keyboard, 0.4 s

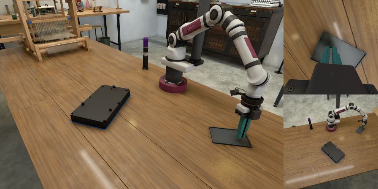R 401 506 535, 1 100 -8, -98 -1 -22, 6. Camera 538, 1 52 86, 100 -1 0

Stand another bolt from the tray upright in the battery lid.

> a79 r20 s2 i5 e1 j8 x6
